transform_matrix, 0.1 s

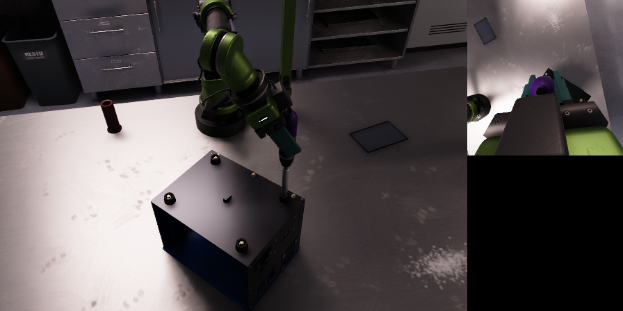R 509 89 1102, 4 51 -86, 100 -5 1, 34. Camera 1039 -63 1587, -72 7 -69, 13 99 -4
matrix: 0.042 0.998 0.037 0.509 0.858 -0.055 0.511 0.089 0.512 0.010 -0.859 1.102; gripper: 0.034

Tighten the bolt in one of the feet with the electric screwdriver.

matrix: 0.112 0.991 0.072 0.514 0.856 -0.133 0.500 0.090 0.505 0.006 -0.863 1.102; gripper: 0.000
